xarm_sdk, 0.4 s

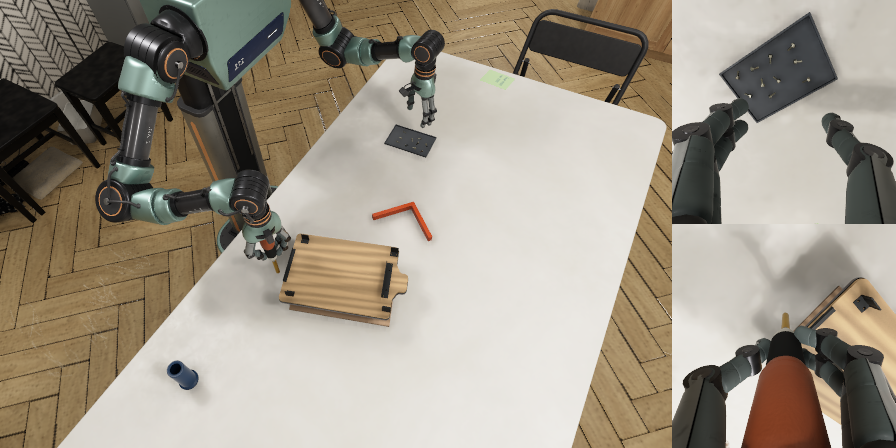R 368 -361 161, 0 0 -100, 43 90 0, 19, tips 0 -18 145, 12 17 146, -12 17 146. L 457 306 107, -1 0 -100, -87 50 1, 71, tips 0 46 152, 12 -41 152, -12 -43 152. Base. Camera 828 -720 1088, -32 45 -83, 86 52 -5
right.set_servo_cartesian([367.8, -360.7, 160.8, -179.9, -0.1, 154.4])
right.set_gripper_position(126)
right.move_thumb(0.0, -18.5, 145.4)
right.move_index(11.5, 17.3, 146.3)
right.move_middle(-11.5, 17.4, 145.7)
left.set_servo_cartesian([456.7, 306.2, 106.6, 179.5, -0.2, -119.9])
left.set_gripper_position(479)
left.move_thumb(0.0, 45.9, 151.9)
left.move_index(11.5, -41.5, 152.2)
left.move_middle(-11.5, -43.1, 152.4)
base.move(0.0, 0.0, 0.0)

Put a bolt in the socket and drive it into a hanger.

right.set_servo_cartesian([367.7, -360.5, 161.4, -179.9, -0.1, 154.4])
right.set_gripper_position(26)
right.move_thumb(0.0, 13.6, 128.4)
right.move_index(11.5, -8.8, 134.5)
right.move_middle(-11.5, -8.5, 132.0)
left.set_gripper_position(850)
left.move_thumb(0.0, 75.9, 145.4)
left.move_index(11.5, -73.3, 146.9)
left.move_middle(-11.5, -73.7, 146.9)
base.move(-0.1, 0.0, 0.0)
